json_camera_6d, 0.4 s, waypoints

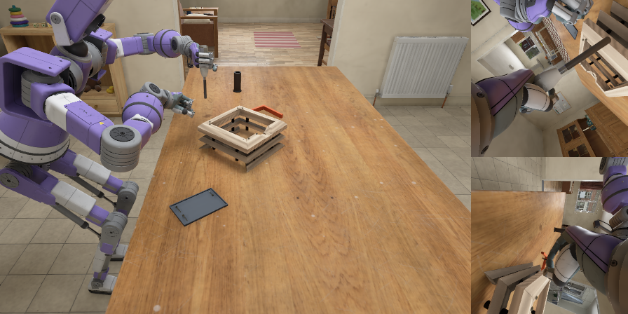R -155 -166 1179, 81 38 44, -21 -51 84, 0, tips 18 37 106, 19 50 108, 7 44 70, -10 41 62. L -57 -348 1141, 97 20 -16, 25 -56 79, 0, tips 35 -63 103, 20 -37 68, 5 -36 68, -9 -33 63. Base. Camera 638, 1 -83 -56
{"right": {"position": [-0.155, -0.166, 1.179], "rotation": [-0.542, 0.771, 0.334, -0.209, -0.509, 0.835], "gripper": 0.000, "thumb": [0.018, 0.037, 0.106], "index": [0.019, 0.050, 0.108], "middle": [0.007, 0.044, 0.070], "ring": [-0.010, 0.041, 0.062]}, "left": {"position": [-0.057, -0.348, 1.141], "rotation": [-0.064, 0.806, 0.589, 0.249, -0.559, 0.791], "gripper": 0.000, "thumb": [0.035, -0.063, 0.103], "index": [0.020, -0.037, 0.068], "middle": [0.005, -0.036, 0.068], "ring": [-0.009, -0.033, 0.063]}, "base": [0.000, 0.000, 0.000]}

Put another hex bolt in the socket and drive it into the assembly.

{"right": {"position": [-0.166, -0.137, 1.244], "rotation": [-0.358, 0.882, 0.305, -0.485, -0.455, 0.747], "gripper": 0.000, "thumb": [0.018, 0.039, 0.105], "index": [0.020, 0.047, 0.106], "middle": [0.006, 0.044, 0.069], "ring": [-0.010, 0.041, 0.062]}, "left": {"position": [-0.073, -0.322, 1.146], "rotation": [-0.094, 0.830, 0.549, 0.430, -0.464, 0.775], "gripper": 0.000, "thumb": [0.034, -0.066, 0.101], "index": [0.022, -0.044, 0.058], "middle": [0.005, -0.046, 0.058], "ring": [-0.010, -0.043, 0.052]}, "base": [0.000, 0.000, 0.000]}
